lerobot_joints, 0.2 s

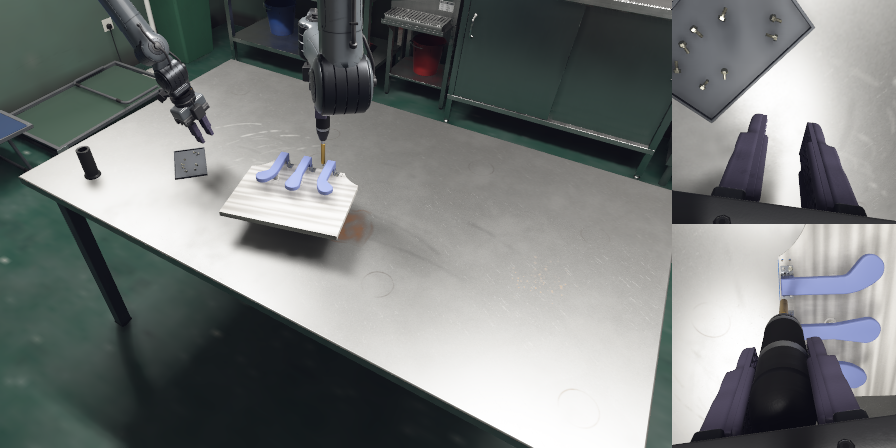R joints -23 13 -31 115 19 -88 -91, 245 -132 276, 0 1 -100, -97 -26 0, 36. L joints 32 45 -112 82 -2 -23 3, 252 262 97, 20 -17 -96, 94 -23 24, 28. Torso joints 759. Base. Camera -762 -586 900, 68 28 -68, 39 -92 1
{"right_j1.pos": -23.2, "right_j2.pos": 13.3, "right_j3.pos": -30.7, "right_j4.pos": 115.4, "right_j5.pos": 19.5, "right_j6.pos": -88.3, "right_j7.pos": -91.3, "right_grip.pos": 38, "left_j1.pos": 32.1, "left_j2.pos": 45.4, "left_j3.pos": -111.5, "left_j4.pos": 81.5, "left_j5.pos": -2.0, "left_j6.pos": -23.3, "left_j7.pos": 3.0, "left_grip.pos": 29, "t1.pos": 758.6, "forward.pos": 0.0, "left.pos": 0.0, "turn_left.pos": 0.0}

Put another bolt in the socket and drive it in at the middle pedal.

{"right_j1.pos": -23.2, "right_j2.pos": 13.4, "right_j3.pos": -30.8, "right_j4.pos": 115.7, "right_j5.pos": 19.5, "right_j6.pos": -88.6, "right_j7.pos": -91.3, "right_grip.pos": 0, "left_j1.pos": 35.2, "left_j2.pos": 44.7, "left_j3.pos": -114.5, "left_j4.pos": 78.5, "left_j5.pos": -11.0, "left_j6.pos": -25.0, "left_j7.pos": -1.6, "left_grip.pos": 29, "t1.pos": 758.5, "forward.pos": 0.0, "left.pos": 0.0, "turn_left.pos": 0.0}
